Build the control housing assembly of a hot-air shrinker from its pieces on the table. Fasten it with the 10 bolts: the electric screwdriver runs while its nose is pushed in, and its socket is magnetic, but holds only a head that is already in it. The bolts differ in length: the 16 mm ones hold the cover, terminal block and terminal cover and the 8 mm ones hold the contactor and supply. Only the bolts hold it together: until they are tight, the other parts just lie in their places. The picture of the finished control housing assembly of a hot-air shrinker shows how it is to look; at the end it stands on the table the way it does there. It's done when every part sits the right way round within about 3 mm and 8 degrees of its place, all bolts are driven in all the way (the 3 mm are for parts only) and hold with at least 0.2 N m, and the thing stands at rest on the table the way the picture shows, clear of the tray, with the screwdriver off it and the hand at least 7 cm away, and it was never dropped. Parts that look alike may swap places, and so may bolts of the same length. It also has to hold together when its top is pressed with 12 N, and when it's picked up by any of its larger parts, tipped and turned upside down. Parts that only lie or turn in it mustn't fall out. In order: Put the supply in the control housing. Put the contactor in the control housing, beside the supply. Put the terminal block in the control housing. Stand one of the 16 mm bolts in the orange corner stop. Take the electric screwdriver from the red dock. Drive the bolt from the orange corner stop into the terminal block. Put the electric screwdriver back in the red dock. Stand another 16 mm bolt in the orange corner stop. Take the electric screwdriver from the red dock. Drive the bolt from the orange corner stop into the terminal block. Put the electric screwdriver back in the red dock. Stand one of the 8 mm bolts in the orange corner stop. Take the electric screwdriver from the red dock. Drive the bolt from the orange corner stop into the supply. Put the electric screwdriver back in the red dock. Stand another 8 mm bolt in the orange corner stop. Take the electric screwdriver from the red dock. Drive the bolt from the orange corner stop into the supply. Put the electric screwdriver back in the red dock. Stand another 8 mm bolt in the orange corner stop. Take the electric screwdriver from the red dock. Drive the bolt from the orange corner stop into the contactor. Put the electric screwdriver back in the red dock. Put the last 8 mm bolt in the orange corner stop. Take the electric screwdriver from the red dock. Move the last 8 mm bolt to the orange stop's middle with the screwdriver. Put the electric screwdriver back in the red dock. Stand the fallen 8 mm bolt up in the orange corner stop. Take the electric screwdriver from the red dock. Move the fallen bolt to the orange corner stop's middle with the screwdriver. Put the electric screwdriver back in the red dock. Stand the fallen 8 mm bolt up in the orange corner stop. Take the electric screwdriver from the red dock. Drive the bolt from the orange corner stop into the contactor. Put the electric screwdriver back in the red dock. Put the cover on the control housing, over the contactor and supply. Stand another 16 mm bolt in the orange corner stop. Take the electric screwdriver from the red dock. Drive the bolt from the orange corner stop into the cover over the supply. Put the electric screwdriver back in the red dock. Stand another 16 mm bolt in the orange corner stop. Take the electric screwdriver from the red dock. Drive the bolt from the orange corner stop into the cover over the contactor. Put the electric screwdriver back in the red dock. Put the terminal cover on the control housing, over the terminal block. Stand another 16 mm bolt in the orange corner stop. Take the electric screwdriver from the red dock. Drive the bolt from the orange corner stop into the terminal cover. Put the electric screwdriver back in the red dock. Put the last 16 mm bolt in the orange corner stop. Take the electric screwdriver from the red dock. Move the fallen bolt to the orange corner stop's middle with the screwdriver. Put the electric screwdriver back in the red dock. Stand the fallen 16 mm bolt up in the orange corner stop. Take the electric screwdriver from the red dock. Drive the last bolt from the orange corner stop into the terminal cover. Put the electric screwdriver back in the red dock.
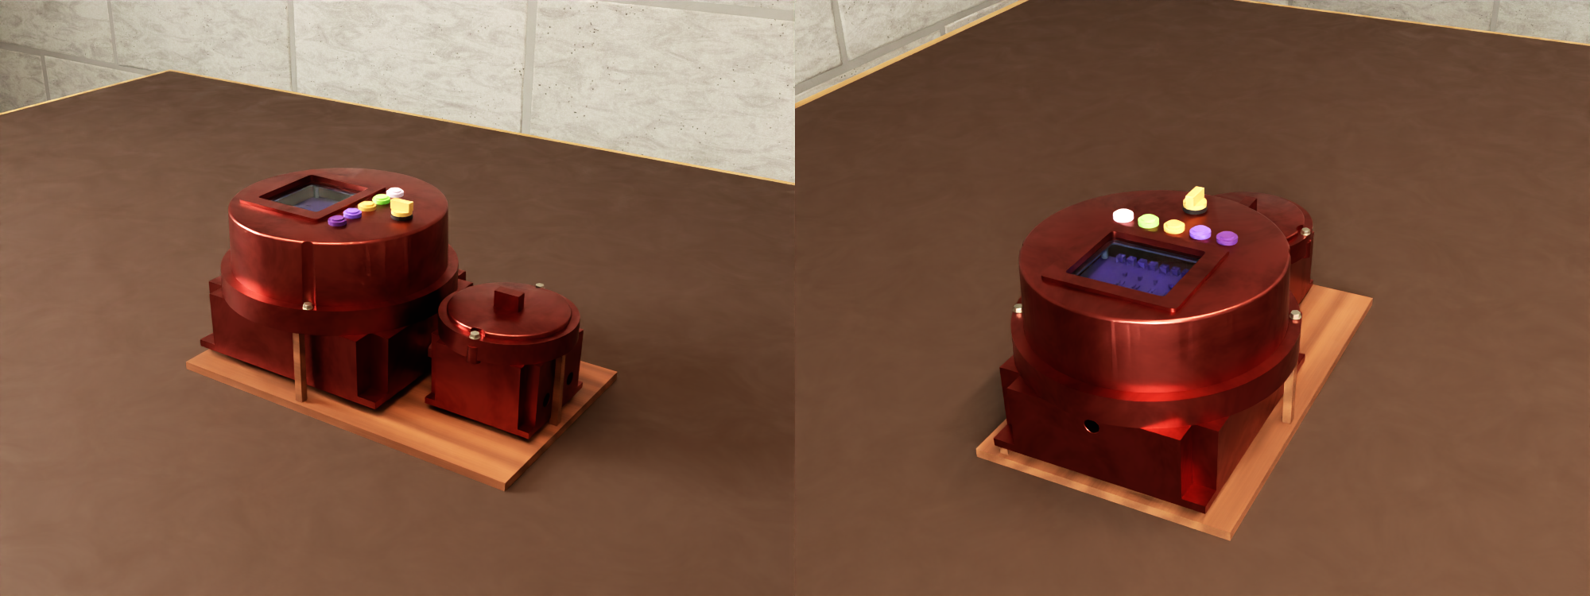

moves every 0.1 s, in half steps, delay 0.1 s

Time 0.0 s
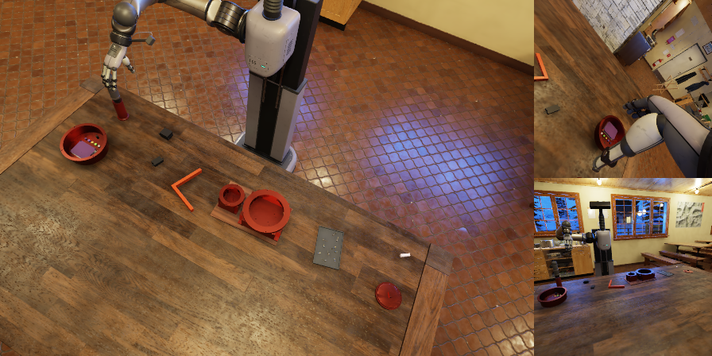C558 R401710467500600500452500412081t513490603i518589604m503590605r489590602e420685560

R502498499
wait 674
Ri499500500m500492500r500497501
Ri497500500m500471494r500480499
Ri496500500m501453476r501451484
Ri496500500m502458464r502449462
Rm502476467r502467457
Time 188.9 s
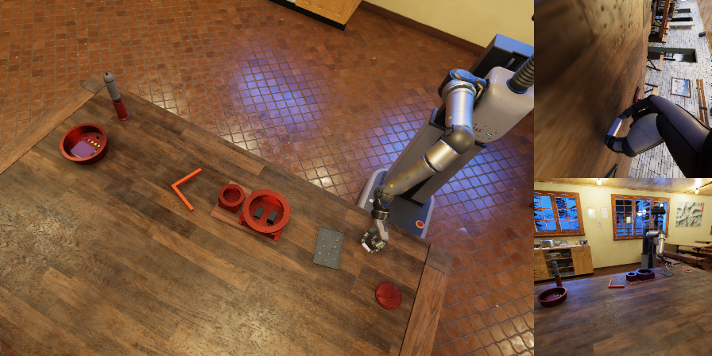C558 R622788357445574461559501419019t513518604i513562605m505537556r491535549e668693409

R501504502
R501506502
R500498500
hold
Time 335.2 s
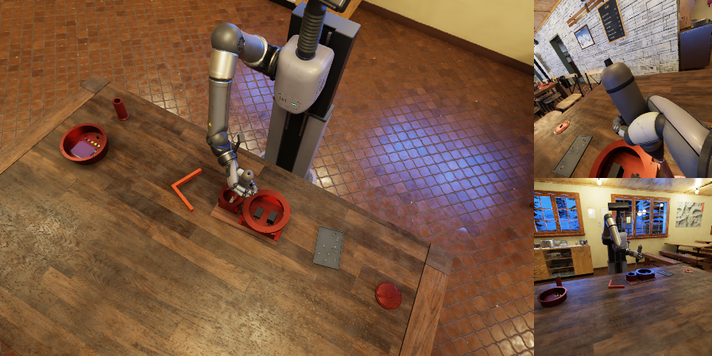C558 R514734381587541473467509406000t514540601i517547604m503548604r490544601e489653453

hold
hold
hold
hold
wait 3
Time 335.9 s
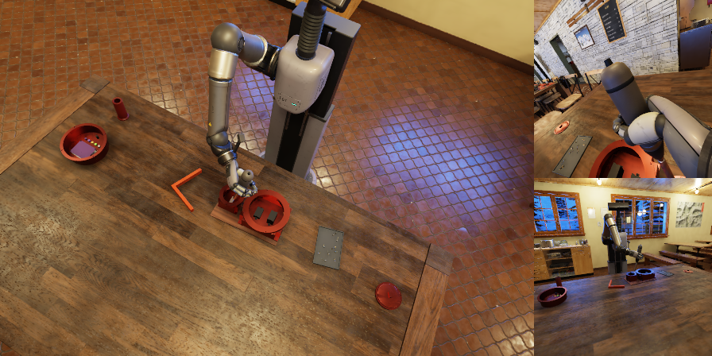C558 R514734381587541473467509406000t515540601i517547604m503548604r490544601e489653453

hold
Rt504506498
hold
hold
Rt504507497
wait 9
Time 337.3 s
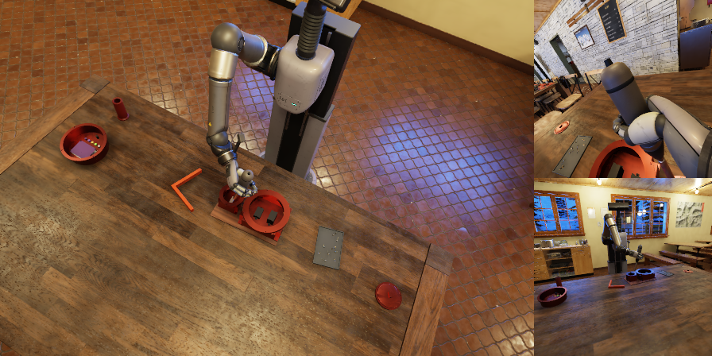C558 R514734381587541473467509406000t515540601i517547604m503548604r490544601e489653453

hold
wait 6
R502498503
R500506504
R497516507501500502500
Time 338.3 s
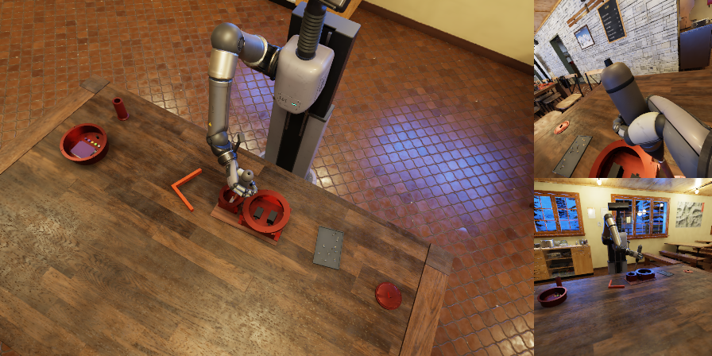C558 R514734381587541473467509406000t515540601i517547604m503548604r490544601e489653453

R495528508t503506498
R493538507
R491546508499500503500
R490548511
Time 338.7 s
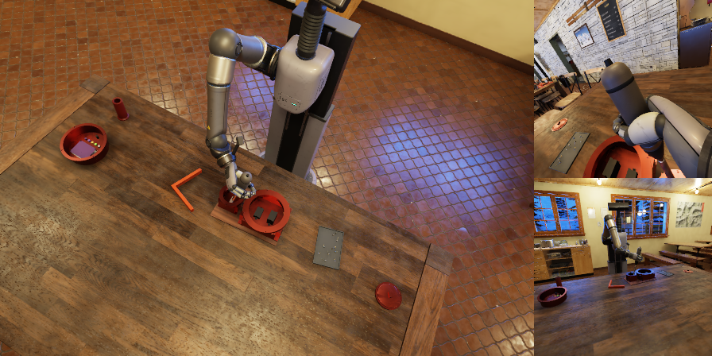C558 R512740383587541474467509406000t514539601i517547604m503548604r490544601e487656451

R492542510502500503500t504507497
R495532508
R499518506
hold
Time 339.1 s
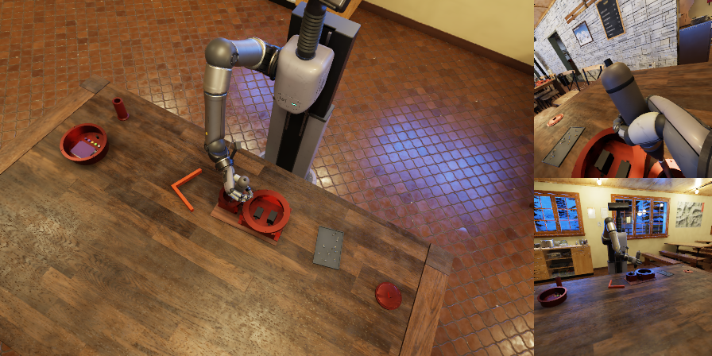C558 R511748384587542474467510406000t515540601i517547604m503548604r490544601e485661447

hold
hold
hold
hold
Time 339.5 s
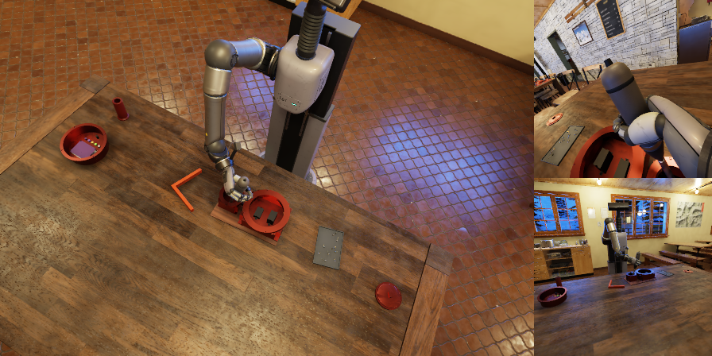C558 R511748384587543474467510406000t515540601i517547604m503548604r490544601e484662447

hold
hold
Rt503506498
hold
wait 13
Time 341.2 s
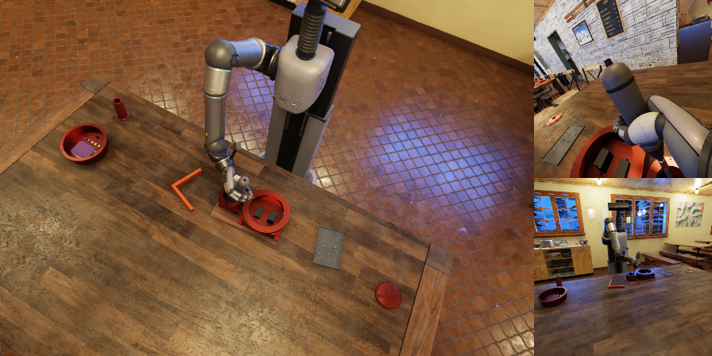C558 R511748384587543474467510406000t514539602i517547604m503548604r490544601e484662447

hold
hold
hold
Rt503507497
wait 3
R501498502
R498500501
hold
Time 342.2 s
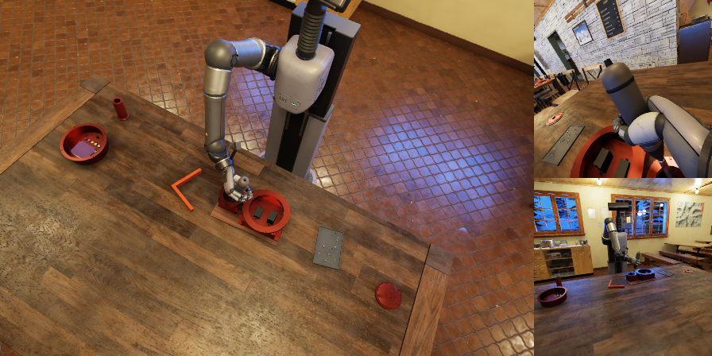C558 R511748384587543474467510406000t514540601i517547604m503548604r490544601e484662447

R499502503
hold
R502502503
hold
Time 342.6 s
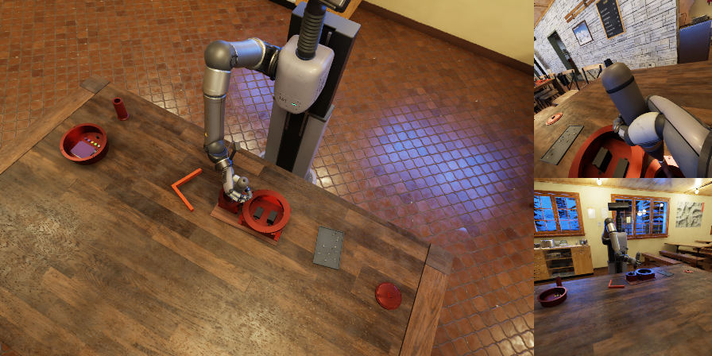C558 R510749384587543474467510406000t514540601i517547604m503548604r490544601e484663447

R501502502
hold
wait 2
R501496502
hold
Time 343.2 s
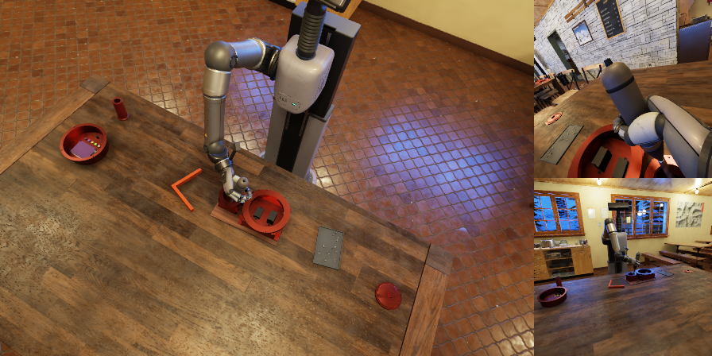C558 R510750384587543474467510406000t514540601i517547604m503548604r490544601e484663447

hold
hold
hold
R503498501
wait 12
R501496502
R501494502
R501492502
R503492501
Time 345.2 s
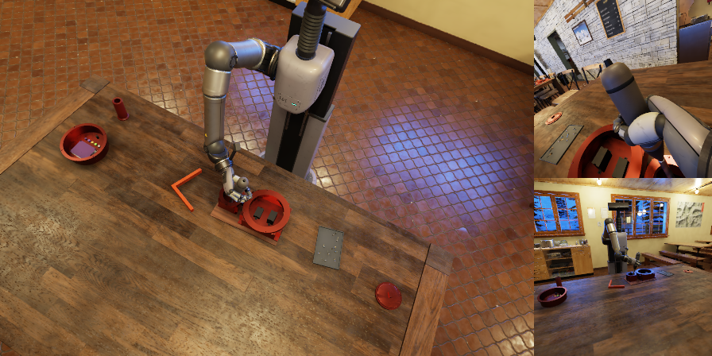C558 R510750384587543474467510406000t514540601i517547604m503548604r490544601e484663447

R504492500
hold
R503498501
R501500502
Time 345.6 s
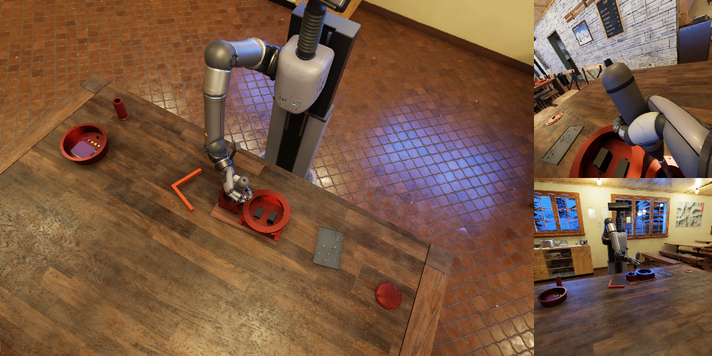C558 R511749384587543474467510406000t514540601i517547604m503548604r490544601e484662447

R499502503
R499502503t504506498
hold
R501500502
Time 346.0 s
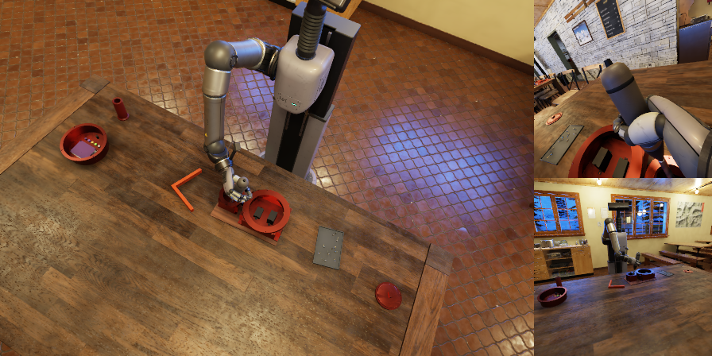C558 R510749384587543474467510406000t514540601i517547604m503548604r490544601e484663447

hold
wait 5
R498494504497500499500
R494492506495500496500
R489490509493500493500
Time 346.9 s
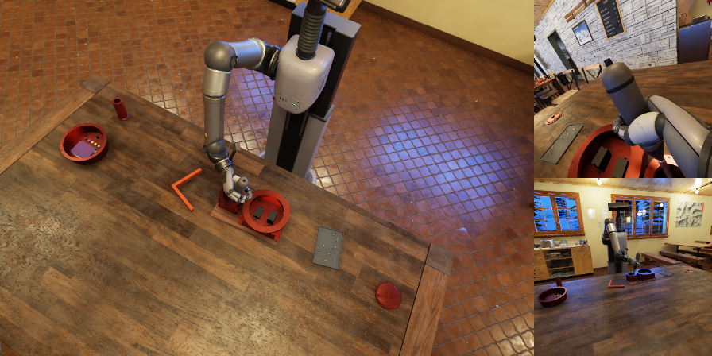C558 R510750384587543474467509406000t515539602i517547604m503548604r490544601e484663447

R487490510492500491500
R486490511492500491500
R487492513491500489500
R487492513491500489500
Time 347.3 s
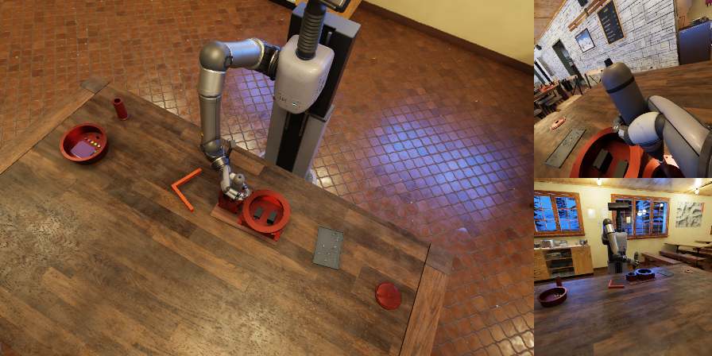C558 R508748386589536472467507406000t515539602i517547604m503548604r490544601e480665448

R487494513491500489500
R487492513491500489500
R490494514491500489500t503507497
R491494512492500491500
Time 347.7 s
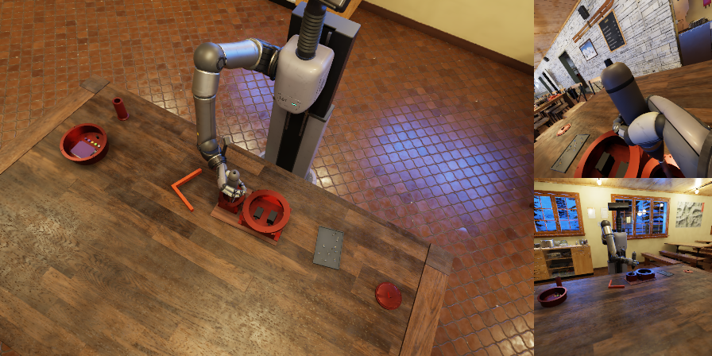C558 R505747388591528470468504405000t515539602i517547604m503548604r490544601e475668449

R492496510493500493500
R494496506
R498498504
hold
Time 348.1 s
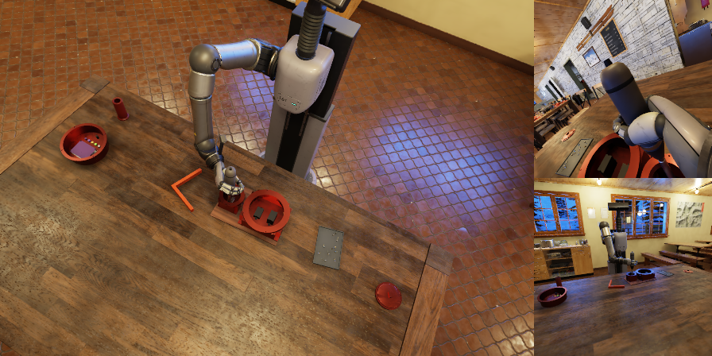C558 R503746390592522469468501405000t515540601i517547604m503548604r490544601e472670450

R503498501500500500500
hold
hold
Rt503506498
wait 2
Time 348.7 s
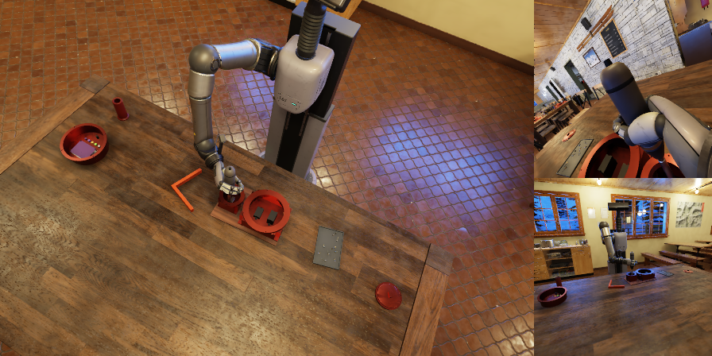C558 R503746390593521469468501405000t515540601i517547604m503548604r490544601e472670451

R503496501
R504494500501500502500
R508494497503500505500
R511496495504500507500
R513498494505500508500
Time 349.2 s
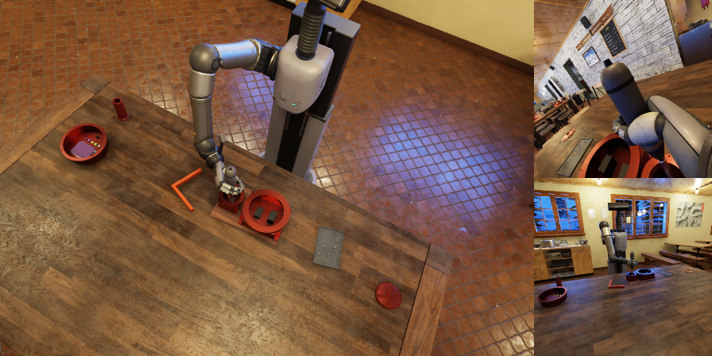C558 R504746390592523469468502405000t514539602i517547604m503548604r490544601e473669451

R513498494505500508500
R512498493505500508500
R512500493505500508500t503507497
R512500493505500508500
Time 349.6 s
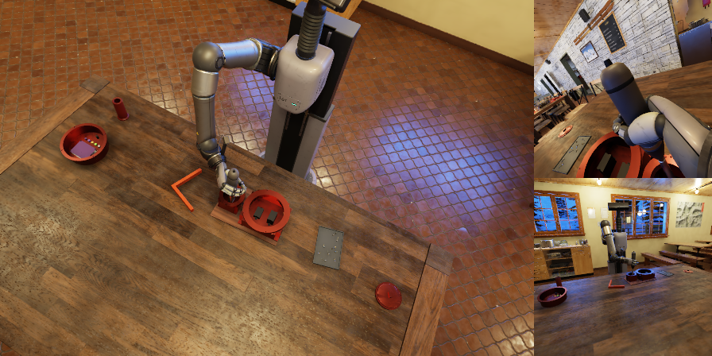C558 R505746388591528470468504405000t514539602i517547604m503548604r490544601e475667450

R512500493506500510500
R513500494506500510500
R513498494506500510500
R512498493505500508500
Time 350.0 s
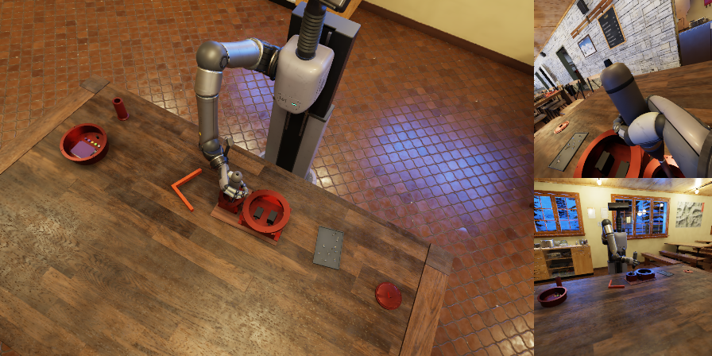C558 R507747387590533471467505406000t514540601i517547604m503548604r490544601e478666449

R512500493507500507500
R512500493507500507500
R512500493505500508500
R512500493505500508500
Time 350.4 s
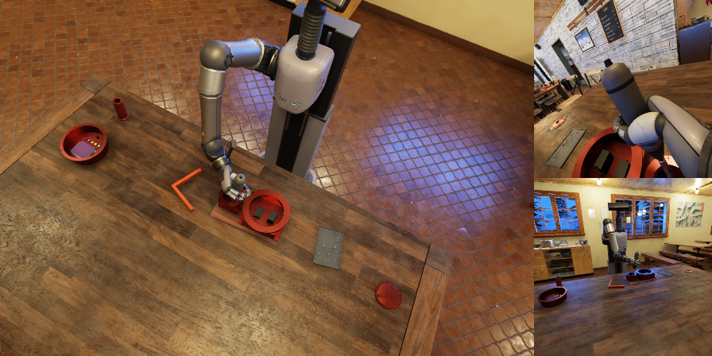C558 R509748385588538473467508406000t514540601i517547604m503548604r490544601e481664448

R512500493505500508500
R508500495504500507500
hold
hold
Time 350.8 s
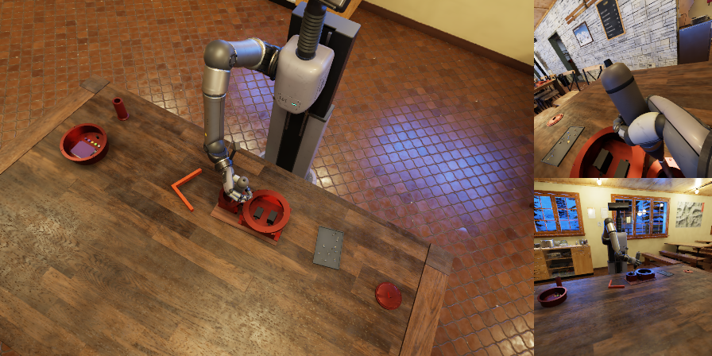C558 R510748384587542474467509406000t514540601i517547604m503548604r490544601e484663447

hold
hold
Rt503506498
hold
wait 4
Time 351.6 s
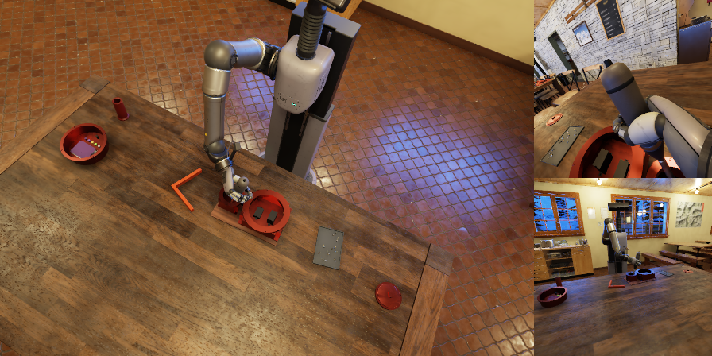C558 R510748384587542474467509406000t514539602i517547604m503548604r490544601e484663447

hold
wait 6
Rt503507497
hold
hold
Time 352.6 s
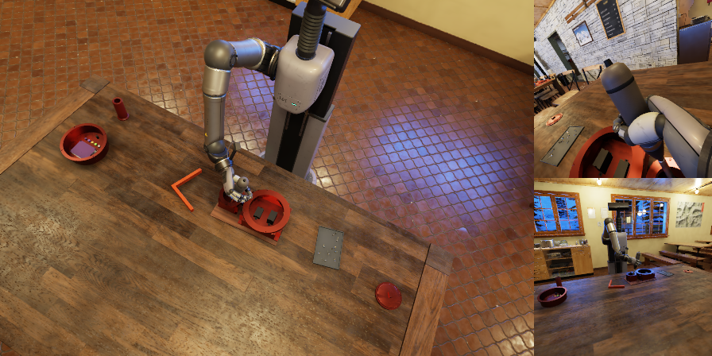C558 R510748384587542474467509406000t514540601i517547604m503548604r490544601e484663447

R501498502
R502500503
R500502504
hold
R499500503
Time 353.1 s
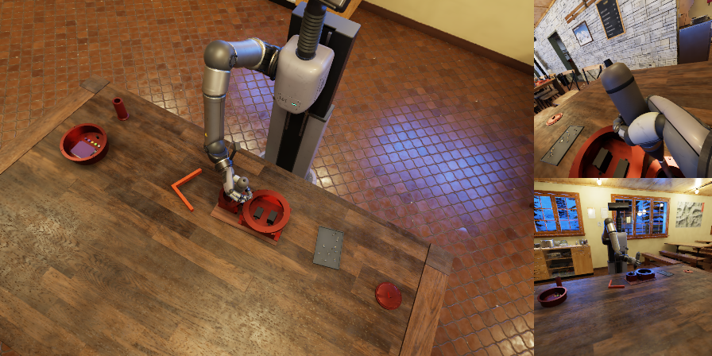C558 R510749384587542474467509406000t514540601i517547604m503548604r490544601e484663447

R501500502
R501502502
hold
R501502502
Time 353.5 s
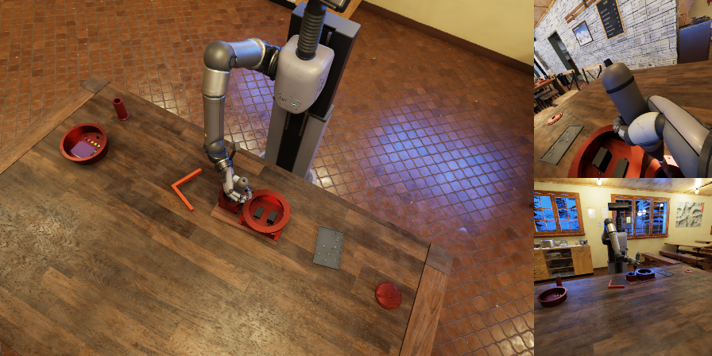C558 R510750384587542474467509406000t514540601i517547604m503548604r490544601e483663447

R501496502
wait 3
R503498501
hold
hold
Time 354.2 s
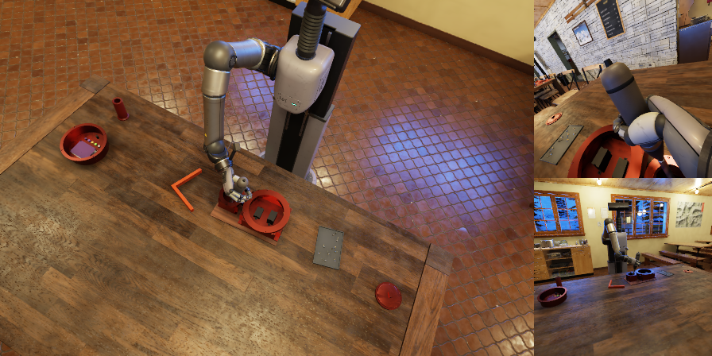C558 R510750384587542474467509406000t514540601i517547604m503548604r490544601e483663447

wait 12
R501496502
R501494502
R503494501
R503496501
R503500501
R503502501
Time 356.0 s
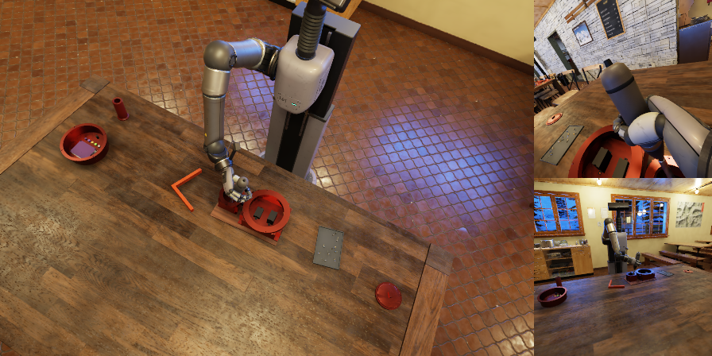C558 R510749384587542474467510406000t514540601i517547604m503548604r490544601e484663447

R501502502
hold
hold
R501498502
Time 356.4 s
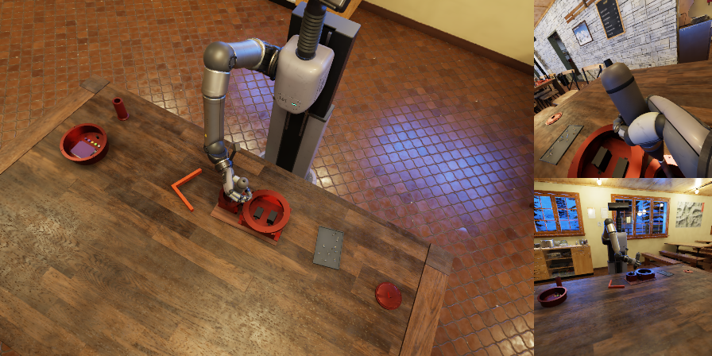C558 R510750384587542474467510406000t514540601i517547604m503548604r490544601e483664447

hold
hold
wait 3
R499496503500500500500
R498496504498500497500
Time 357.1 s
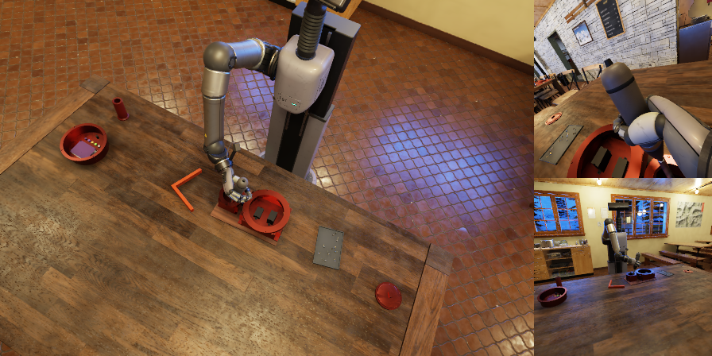C558 R510750384587542474467509406000t514540601i517547604m503548604r490544601e483664447

R493494507494500494500
R490494511493500493500
R489492512492500491500t502506498
R488492515491500489500
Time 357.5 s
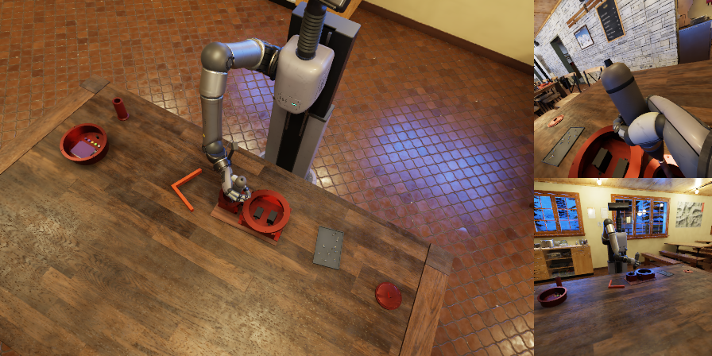C558 R509750385588539473467508406000t514540601i517547604m503548604r490544601e481665447

R487490513491500489500
R485490514491500489500
R485492514491500489500
R486494516491500489500
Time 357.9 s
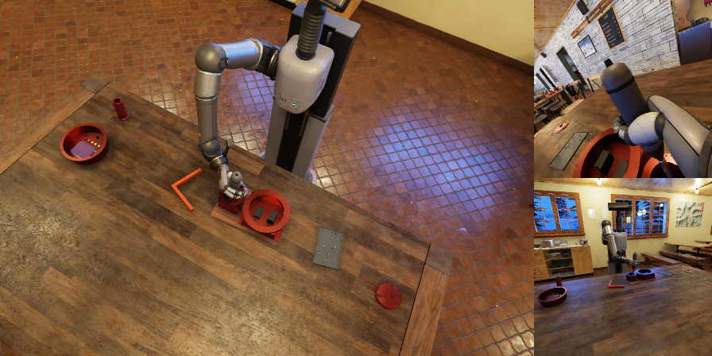C558 R506748387590531471468505406000t514539602i517547604m503548604r490544601e477667449

R490494514491500489500
R490494511492500491500
R494494509
hold
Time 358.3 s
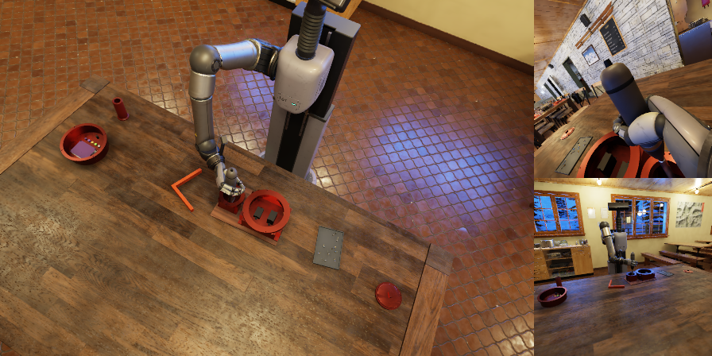C558 R504747390592522469468502405000t514539602i517547604m503548604r490544601e472670450

hold
Rt503507498r500501501
hold
Rt504507497
Rr500499500
R503498501t504511495i500489496m500498499r500498499
R503502501t505520488i499483492m501495497r500497499
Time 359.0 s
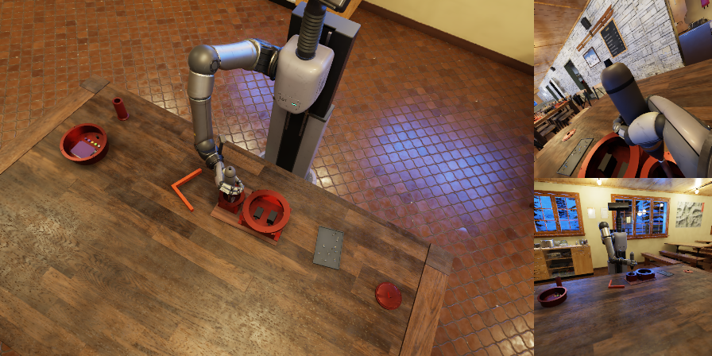C558 R503747390593521469468501405000t514540601i517547604m503547604r490545602e472671451

R503504501t505522487i499481491m501495497r501497499
R503506501t505521487i498481490
R503508501t505519489i497481490r500498499
R503508501
